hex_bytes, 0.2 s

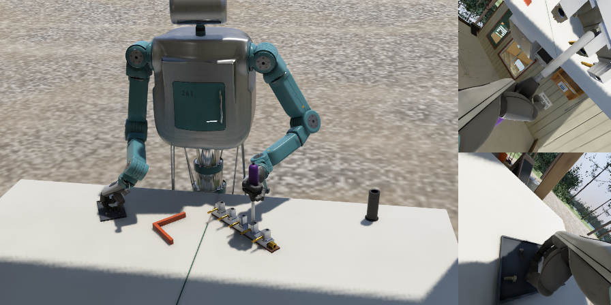R -464 1084 1764, -5 100 2, -94 -5 34, 0, tips 18 40 104, 19 55 106, 7 45 63. L 96 896 1539, 46 -1 -89, 88 12 45, 0, tips 35 -64 103, 20 -37 68, 5 -37 67. Base. Camera 1841, -1 43 90, 100 2 0

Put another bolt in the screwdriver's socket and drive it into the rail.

800800800800800800FEA800800800800800800800800800800800800800800800FFF800800800800800800800800800800800800
